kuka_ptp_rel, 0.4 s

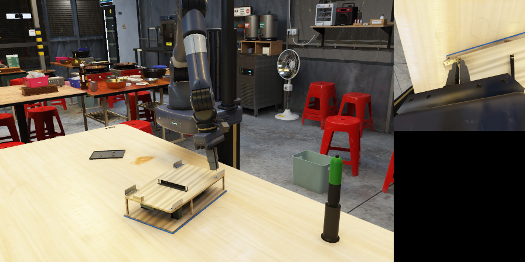R joints -62 54 92 16 29 -60, 254 427 869, -5 17 -98, 95 32 0, 6. Torso joints 588. Base. Camera 977 1285 1332, -58 -76 -29, -79 61 -3

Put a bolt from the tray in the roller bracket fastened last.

PTP_REL {A1 -0.04, A2 0.42, A3 -0.13, A4 0.14, A5 -0.28, A6 -0.12}
GRIP(0.0)
